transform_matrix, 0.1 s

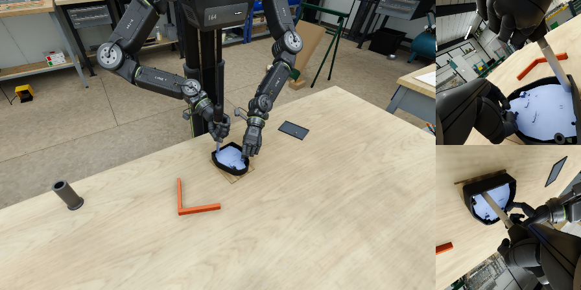R 507 -247 147, 90 -39 -19, 27 86 -44, 0, tips 31 54 86, 17 30 62, 5 30 62, -8 27 60, -19 28 57. L 530 -166 45, 16 -33 -93, -72 60 -34, 0, tips 15 -30 91, 15 -49 92, 5 -37 62, -8 -34 55, -18 -33 50. Base. Camera 947 -495 617, -63 34 -70, 49 87 -1
right matrix: -0.337 0.272 0.901 0.507 -0.345 0.855 -0.387 -0.247 -0.876 -0.441 -0.195 0.147; gripper: 0.000; thumb: 0.031 0.054 0.086; index: 0.017 0.030 0.062; middle: 0.005 0.030 0.062; ring: -0.008 0.027 0.060; little: -0.019 0.028 0.057
left matrix: -0.670 -0.724 0.163 0.530 -0.728 0.599 -0.333 -0.166 0.143 -0.341 -0.929 0.045; gripper: 0.000; thumb: 0.015 -0.030 0.091; index: 0.015 -0.049 0.092; middle: 0.005 -0.037 0.062; ring: -0.008 -0.034 0.055; little: -0.018 -0.033 0.050
base: 0.000 0.000 0.000

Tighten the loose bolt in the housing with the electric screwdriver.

right matrix: -0.331 0.243 0.912 0.507 -0.352 0.865 -0.358 -0.247 -0.875 -0.440 -0.201 0.146; thumb: 0.028 0.063 0.080; index: 0.016 0.036 0.042; middle: 0.005 0.035 0.042; ring: -0.008 0.034 0.038; little: -0.019 0.034 0.038
left matrix: -0.668 -0.725 0.170 0.530 -0.730 0.594 -0.338 -0.166 0.144 -0.350 -0.926 0.040; gripper: 0.007; thumb: 0.015 -0.023 0.094; middle: 0.006 -0.037 0.062; little: -0.017 -0.033 0.049
